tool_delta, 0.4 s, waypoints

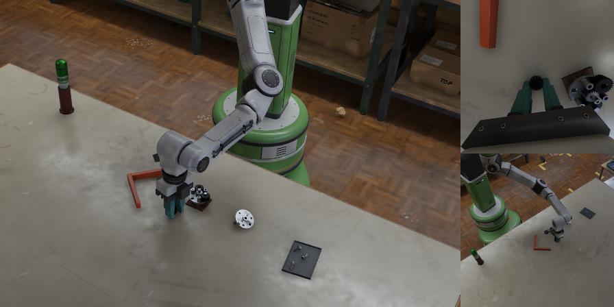R -92 1336 1391, -1 100 0, 70 0 71, 26. Base. Camera 1349, 3 63 78, 100 -5 0

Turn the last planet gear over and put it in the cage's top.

R500500495500500500475 B500500500
